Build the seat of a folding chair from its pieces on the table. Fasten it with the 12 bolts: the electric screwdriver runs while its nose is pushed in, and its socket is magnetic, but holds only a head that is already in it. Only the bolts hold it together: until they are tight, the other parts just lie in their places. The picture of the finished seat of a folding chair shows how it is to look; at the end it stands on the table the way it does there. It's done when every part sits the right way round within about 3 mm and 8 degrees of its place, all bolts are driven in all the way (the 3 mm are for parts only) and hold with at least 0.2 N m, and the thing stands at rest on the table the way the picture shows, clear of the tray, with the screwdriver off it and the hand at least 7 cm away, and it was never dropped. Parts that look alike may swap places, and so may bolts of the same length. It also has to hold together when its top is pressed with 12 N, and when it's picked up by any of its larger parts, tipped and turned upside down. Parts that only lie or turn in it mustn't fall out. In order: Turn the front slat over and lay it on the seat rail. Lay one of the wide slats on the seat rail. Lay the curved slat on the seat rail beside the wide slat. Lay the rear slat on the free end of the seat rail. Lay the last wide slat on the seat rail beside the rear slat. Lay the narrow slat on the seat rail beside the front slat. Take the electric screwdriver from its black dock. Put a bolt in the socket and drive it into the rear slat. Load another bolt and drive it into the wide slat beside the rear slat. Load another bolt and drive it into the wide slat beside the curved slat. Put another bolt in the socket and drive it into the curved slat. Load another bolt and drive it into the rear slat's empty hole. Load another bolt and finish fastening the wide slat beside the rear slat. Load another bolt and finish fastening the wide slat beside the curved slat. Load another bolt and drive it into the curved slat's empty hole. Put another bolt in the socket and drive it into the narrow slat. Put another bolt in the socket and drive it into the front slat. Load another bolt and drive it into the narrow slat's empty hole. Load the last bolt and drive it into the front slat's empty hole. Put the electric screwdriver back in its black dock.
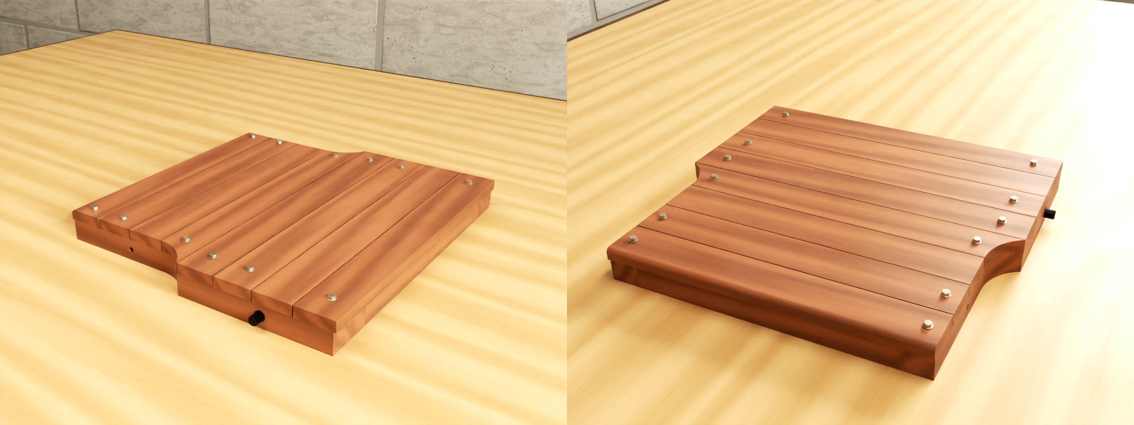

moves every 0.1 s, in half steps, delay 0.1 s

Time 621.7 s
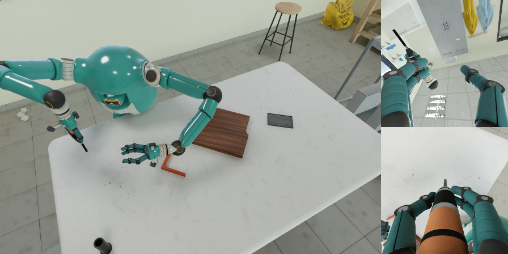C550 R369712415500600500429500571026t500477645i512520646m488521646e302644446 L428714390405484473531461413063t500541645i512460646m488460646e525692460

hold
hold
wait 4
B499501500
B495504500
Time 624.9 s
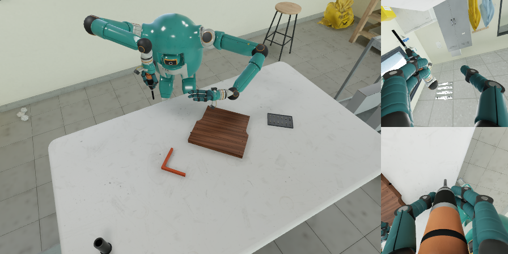C550 R444712508499600500429499571026t500477645i512520646m488521646e377643540 L502714483405484473531461413063t500541645i512460646m488460646e599692552

B500503502
B504505509
B509511517
R504498501500500500500 B513517526
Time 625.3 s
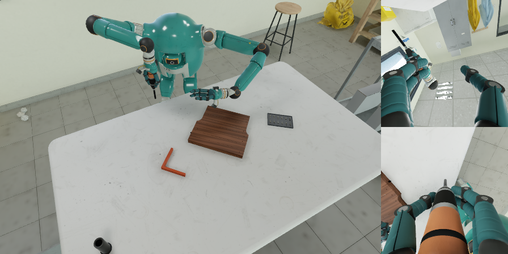C550 R446712508500600500429500570026t500477645i512520646m488521646e380643539 L505714484405484472532461414063t500541645i512460646m488460646e602692554

B517522533
B520527540
B523531546
B525534551
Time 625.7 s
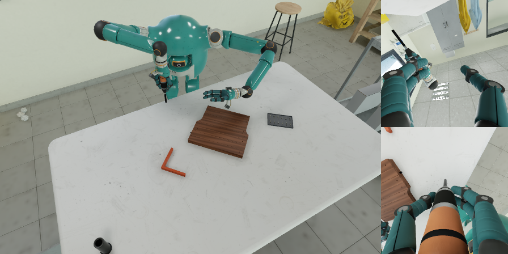C550 R469712497500600500421500562026t500477645i512520646m488521646e403643518 L530714479409484461542461418063t500541645i512460646m488460646e621692562

B526536554
B527537556
B528538556
B527537555
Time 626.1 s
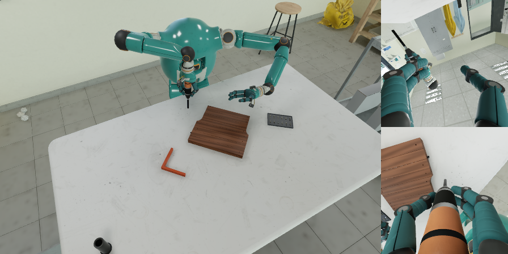C550 R504712486499600500412499548026t500477645i512520646m488521646e436643495 L568714479417484447555461426063t500541645i512460646m488460646e644692575

B526536553
B524533550
B522530546
B520526539
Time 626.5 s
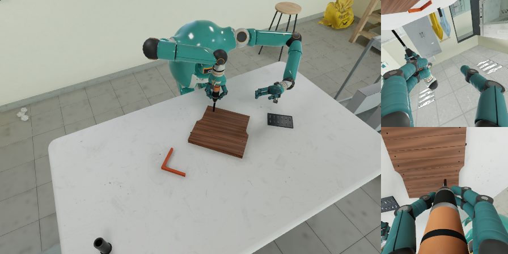C550 R535712481499600500406499535026t500477645i512520646m488521646e461643483 L599714483425484436564461434063t500541645i512460646m488460646e658692586

B517521532
B513516525
B508511517
R496496501 B504505508
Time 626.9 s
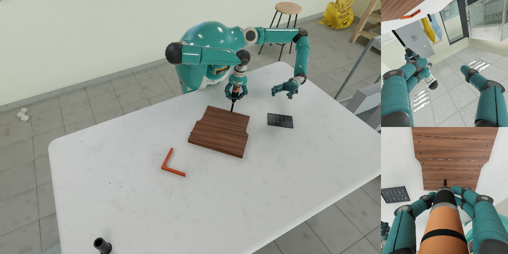C550 R559712480499600500403499525026t500477645i512520646m488521646e487643474 L623714489432484428571461441063t500541645i512460646m488460646e671692599

hold
hold
hold
hold
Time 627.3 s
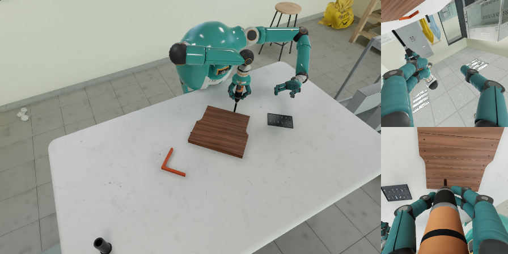C550 R560712480499600500403500524026t500477645i512520646m488521646e487643473 L624714489433484428571461442063t500541645i512460646m488460646e671692599

hold
hold
hold
Rm500487496
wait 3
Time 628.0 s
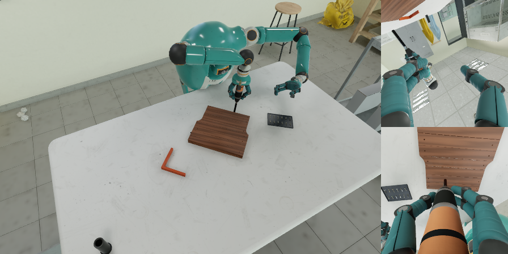C550 R561712480499600500403500524026t500477645i512520646m488521646e487643473 L624714489433484428572461442063t500541645i512460646m488460646e671692599

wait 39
Lt500505502i500496502m500495502
Lt500514503i500485503m500485503
Lt500523503i500474502m500476502
Lt500526499i500474499m500476499
Li500481497m500480497
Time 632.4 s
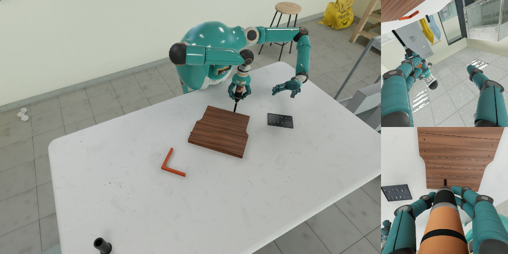C550 R561712480499600500403500524026t500477645i512520646m488521646e487643473 L624714489433484428572461442110t500564648i512436649m488437649e671692599

Lt500512497
hold
Lt500503499
hold
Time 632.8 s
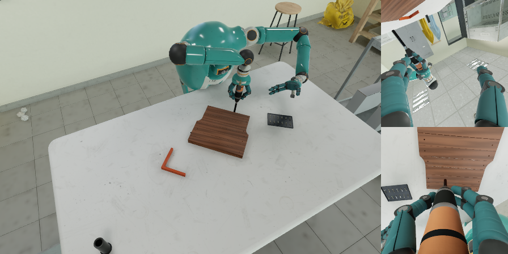C550 R561712480499600500403500524026t500477645i512520646m488521646e487643473 L624714489433484428572461442126t500575645i512427647m488426646e671692599

hold
hold
hold
hold
hold
hold
hold
hold
hold
hold
hold
hold
hold
hold
hold
hold
hold
hold
hold
hold
Rm500487495
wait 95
L501498496500498498500
L504498489499494496500
L506496481498490491500
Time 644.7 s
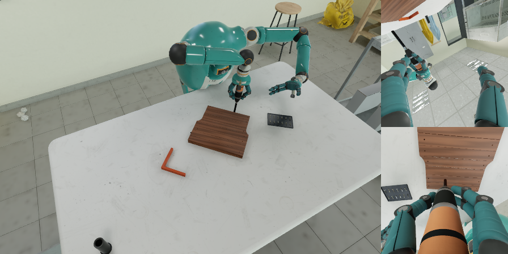C550 R561712481499600500403500524026t500477645i512520646m488521646e487643473 L625713488434485426572460443126t500575645i512427647m488426646e671692599

L507496475497486487500
L511492470498484483500
L514492464500482480500e500488492
L515492460501478478500
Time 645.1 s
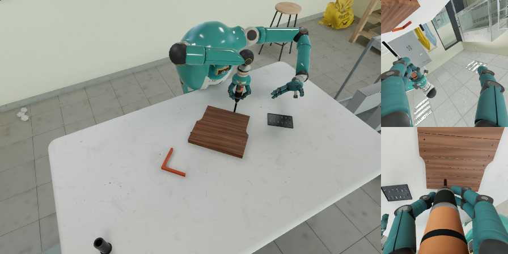C550 R561712481499600500403499524026t500477645i512520646m488521646e487643473 L627712481441491419573450452126t500575645i512427647m488426646e671691598

L517494461502476474500e500488490
L519498461503476468500
L520494463506478464500e500484490
L517494467508478463500
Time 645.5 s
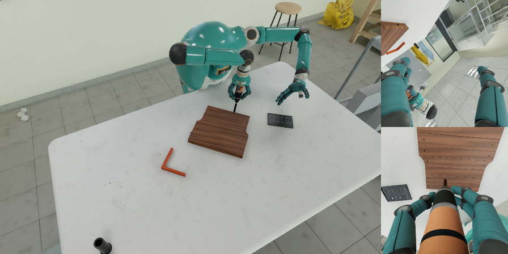C550 R561712480499600500403500524026t500477645i512520646m488521646e487643473 L631712473455505411567435463126t500575645i512427647m488426646e671689596

L516500473513480460500
L514506483518484457500e499480487
Re500500500 L514506491520488455500e498476489
L514520503526492455500e498482491
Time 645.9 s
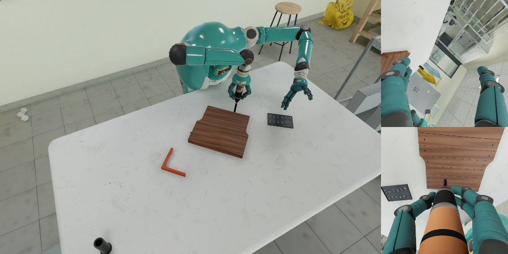C550 R561712480499600500403499524026t500477645i512520646m488521646e487644473 L635713468470524408551422463126t500575645i512427647m488426646e671686594

Re500492502 L521530515532494454500e497484493
L526556530540498456500
L528558543544504458500e498492498
L523546554545508461500
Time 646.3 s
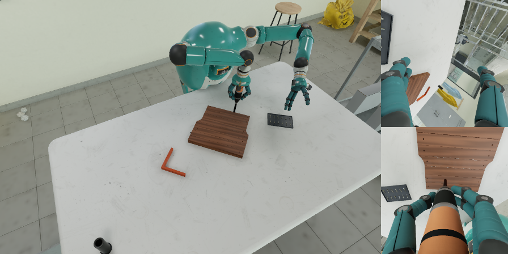C550 R561712480500600500403500524026t500477645i512520646m488521646e487644473 L640723474487558420522423441126t500575645i512426647m488426646e671682592

L519550565549514463500
L513542570548520467500e499494496
L508536577549524472500
L505528579548526476500
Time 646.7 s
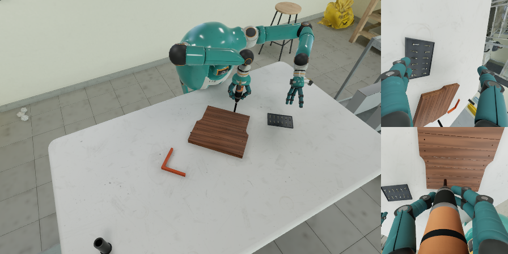C550 R561712480499600500403499524026t500477645i512520646m488521646e487644473 L644733490495585447495447416126t500575645i512426647m488426646e671681592

L503518579545528479500
L500512578542528485500
L499504571539528488500
L498502565535526491500
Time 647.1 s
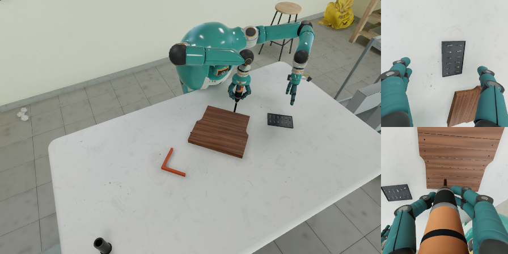C550 R561712480500600500403500524026t500477645i512520646m488521646e487644473 L644736506498596473474473407126t500575645i512426647m488426646e670679592

L498498557530524494500
L500496549526522495500
L500494539521518496500
L500494529516512499500
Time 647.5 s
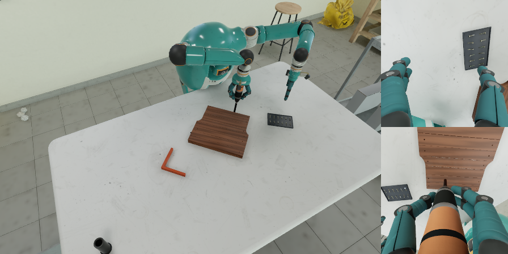C550 R561712481499600500403500524026t500477645i512520646m488521646e487644473 L644735519500600495455496411126t500575645i512426647m488426646e670677592

L500496518510508500500
hold
hold
L500500500
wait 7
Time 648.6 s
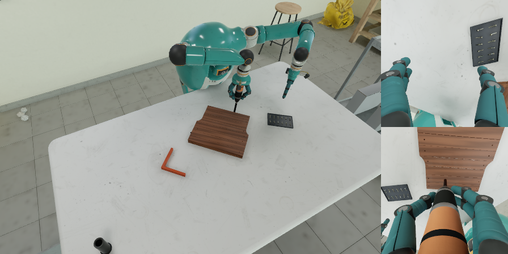C550 R561712480499600500403500524026t500477645i512520646m488521646e487644473 L644735521500600500452500412126t500575645i512426647m488426646e670677592

L498500498t500494500i500505500m500505500
L497502495
L495502493t500495500i500504500m500505500
L492504488t500496500i500504500m500505500
L489508483500502500500i500504500m500505500
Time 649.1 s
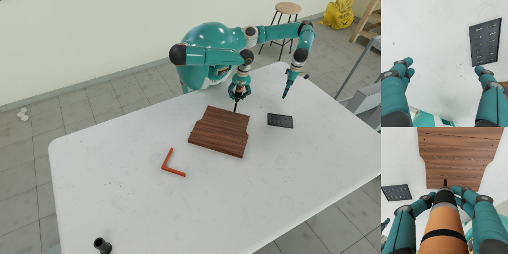C550 R561712481499600500403500524026t500477645i512520646m488521646e487644473 L643735520500600500452500412118t500568646i512433647m488433647e670678589

L488512479t500497500i500504500m500505500
L487512477500502498500t500497500i500504500m500505500
L485512476t500497500i500504500m500504500
L485512476500502500500t500497500i500504500m500504500
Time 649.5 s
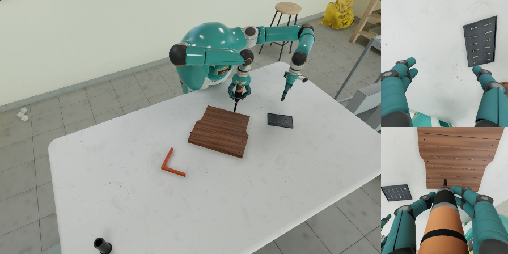C550 R561712480499600500403499524026t500477645i512520646m488521646e487644473 L640738515501600500451500413108t500564646i512438647m488439647e670681583

L486514479t500497500i500504500m500505500
L486514479500502500500t500497500i500504500m500505500
L489514477500502500500t500497500i500504500m500505500
L487512477500502500500t500497500i500504500m500505500
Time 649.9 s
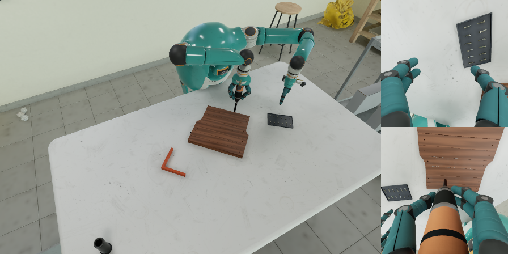C550 R561712481499600500403499524026t500477645i512520646m488521646e487644473 L637741511500600500450500414100t500561646i512442647m488444647e670683579

L485512476500502500500t500497500i500504500m500505500
L485514476t500497500i500504500m500505500
L487516477498502500500t500496500i500504500m500505500
L487516477t500496500i500504500m500505500
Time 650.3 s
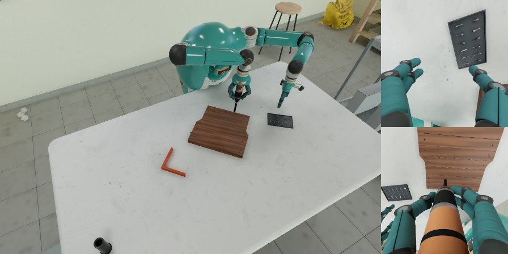C550 R561712480499600500403499524026t500477645i512520646m488521646e487644473 L634744505500600500448500414090t500556646i512447647m488451647e668687571

L487516477500502500500t500496500i500504500m500505500
L487516477t500496500i500504500m500505499
L487518477500502500500t500496500i500504500m500505497
L487518477t500496500i500504500m500506494
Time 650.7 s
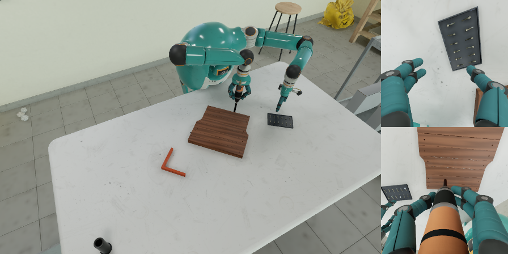C550 R561712480499600500403499524026t500477645i512520646m488521646e487644473 L631748500500600500447500415080t500552646i512452647m488457645e666689565

L487516477500502500500t500496500i500504499m500505493
L485516476t500496499i500505497m500504493
L487518477500502500500t500496499i500505495m500504493
L486518479t500496498i500505493m500504493
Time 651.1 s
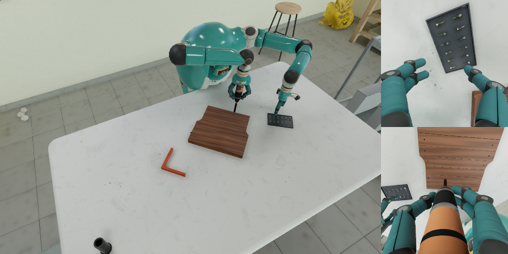C550 R561712480499600500403499524026t500477645i512520646m488521646e487644473 L628752494500600501446501416068t500546645i512458644m488464637e664692559

L486518479498502500500t500495495i500505493m500504494
L485520476t500494493i500504493m500504496
L485522476500502500500i500504493m500505498
L487522477t500496494i500504494
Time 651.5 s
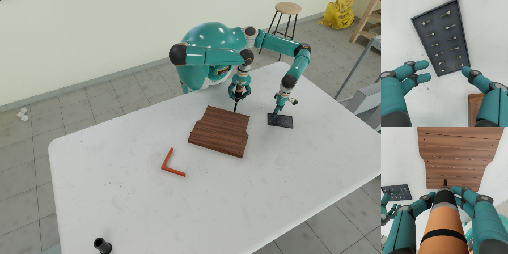C550 R561712481499600500403499524026t500477645i512520646m488521646e487644473 L625756489500600500445500416055t500539639i512465635m488470630e661695554

L488524479500502500500t500496494i500505496m500505500
L489524483t500496494i500505498m500505500
L493524486t500496495i500504499m500505500
L496520491t500496497i500505500m500505501
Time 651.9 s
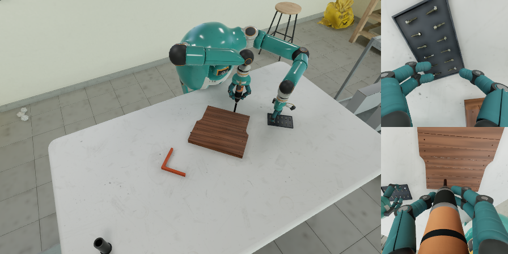C550 R561712480499600500403499524026t500477645i512520646m488521646e487644473 L623760486500600501444501417045t500535632i512470631m488475630e659698551

L497516497t500496498i500505499m500505500
L498510500t500497500i500505500m500505500
L500506500t500495500i500505500m500505500
Lt500494500i500505500m500505500
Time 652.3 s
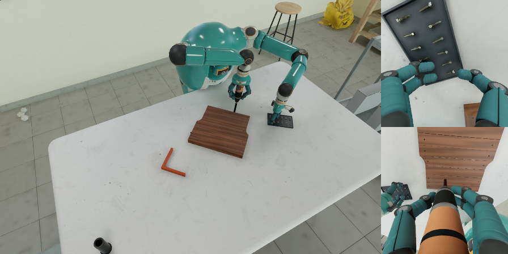C550 R561712481499600500403500524026t500477645i512520646m488521646e487644473 L622763485500600501444501417035t500530630i512476631m488480631e658700550

Lt500494500i500505500m500505500
Lt500495500i500505500m500505500
Lt500496500i500505500m500505500
Lt500496500i500505500m500505500
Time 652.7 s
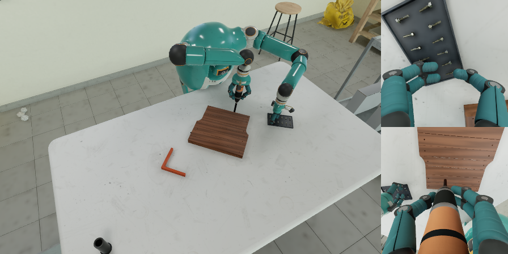C550 R561712480499600500403500524026t500477645i512520646m488521646e487644473 L622764485500600500444500417021t500523630i512482631m488487631e658700550

Lt500495500i500505500m500503500
Lt500495500i500505500
Lt500495500i500505500
Lt500495500
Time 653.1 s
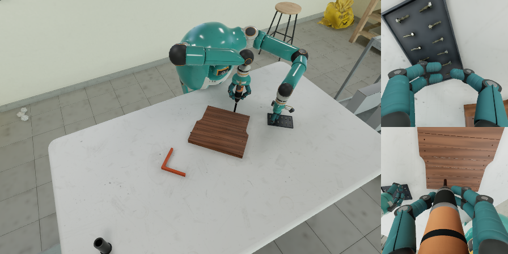C550 R561712480499600500403500524026t500477645i512520646m488521646e487644473 L622764485500600500444500417012t500518630i512487631m488490631e658700550

Lt500495500
Lt500499499m500501500
Lt500497497i500504498m500504498
Lt500494496i500506497m500506497
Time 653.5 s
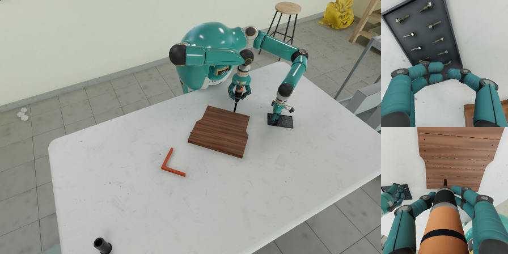C550 R561712480499600500403500524026t500477645i512520646m488521646e487644473 L622764485500600500444500417006t500514629i512490631m488490631e658700550

hold
Lt500500502i500497502m500497502
Lm500495502
Li500496502
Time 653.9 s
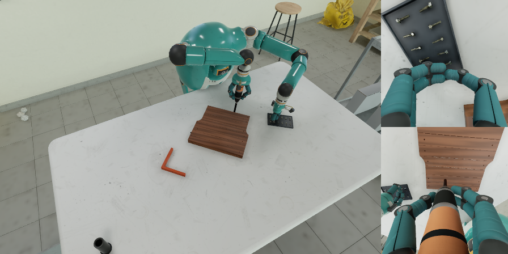C550 R561712480499600500403500524026t500477645i512520646m488521646e487644473 L622764485500600500444500417000t500509628i512493629m488493630e658700550

hold
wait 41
L500502500500502500500
L500508500
L500516500500502500500e500500500
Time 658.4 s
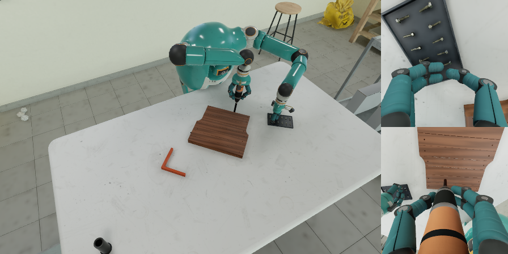C550 R561712480499600500403500524026t500477645i512520646m488521646e487644473 L622764485500600500444500417004t500511629i512490631m488490630e658700550

L502520500
L502516500
L500512502500502500500
Ri500487496 L498506502
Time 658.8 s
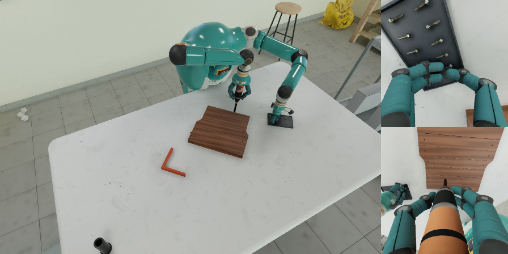C550 R561712481499600500403499524026t500477645i512520646m488521646e487644473 L623768485500600500443500418004t500511629i512490630m488490630e658701550

L498506502
Lt500497500i500503500m500503500
Lt500495501i500504501m500504501
Li500504501m500504501
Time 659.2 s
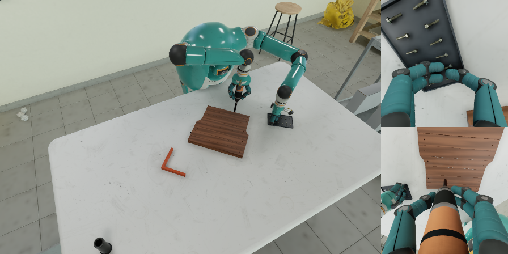C550 R561712481500600500403500524026t500477645i512520646m488521646e487644473 L622768485500600500442500418000t500508629i512493630m488492630e658701550

Lt500499501i500501501m500501501
Lt500499499i500501499m500501499
Lt500497498i500503499m500503499
Lt500496497i500504498m500504498
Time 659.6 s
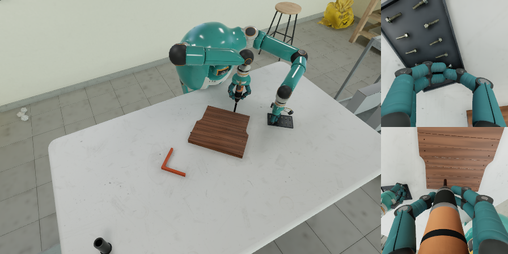C550 R561712481499600500403500524026t500477645i512520646m488521646e487644473 L622768485500600500442500418000t500506629i512495630m488494630e658701550

Lt500498498i500502499m500502499
Lt500499499i500501500m500501500
hold
hold
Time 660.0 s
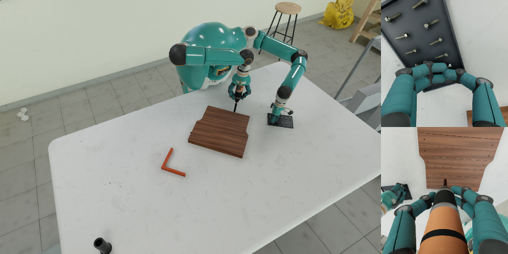C550 R561712481499600500403500524026t500477645i512520646m488521646e487644473 L622768485500600500442500418000t500505628i512496629m488496629e658701550

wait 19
L500502500
L500498500
L500492500
L500486502
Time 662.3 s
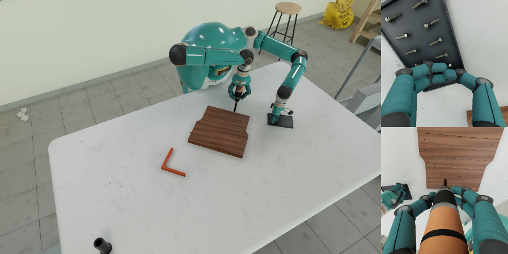C550 R561712481499600500403500524026t500477645i512520646m488521646e487644473 L622768485500600500442500418000t500506628i512496629m488496629e658701550

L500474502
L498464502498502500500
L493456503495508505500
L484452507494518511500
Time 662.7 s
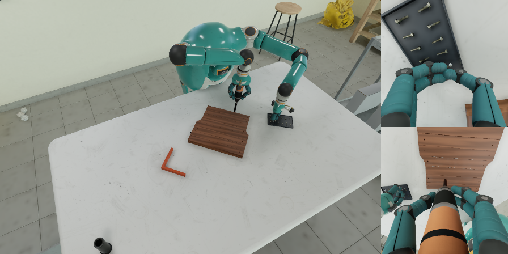C550 R561712480499600500403500524026t500477645i512520646m488521646e487644473 L622761485500600499441499419000t500506628i512496630m488496629e659697551

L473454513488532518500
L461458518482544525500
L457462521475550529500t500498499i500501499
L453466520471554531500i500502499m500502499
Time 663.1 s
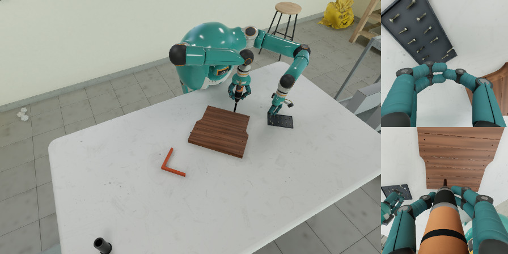C550 R561712480500600500403500524026t500477645i512520646m488521646e487644473 L615752488484598490424481438000t500505628i512496629m488496629e664696559

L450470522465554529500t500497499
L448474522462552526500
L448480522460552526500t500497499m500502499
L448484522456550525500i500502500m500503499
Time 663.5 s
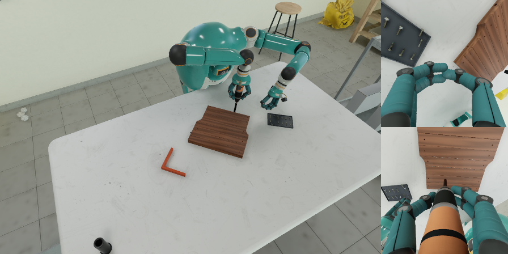C550 R561712481500600500403500524026t500477645i512520646m488521646e487644473 L603745492458588477414454480000t500504628i512497629m488496629e667699570

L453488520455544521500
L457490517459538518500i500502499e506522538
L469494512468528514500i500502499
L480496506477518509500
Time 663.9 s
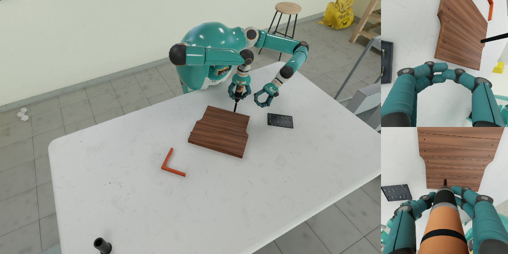C550 R561712481500600500403500524026t500477645i512520646m488521646e487644473 L594742495440573469420443519000t500504628i512498629m488496630e669703577

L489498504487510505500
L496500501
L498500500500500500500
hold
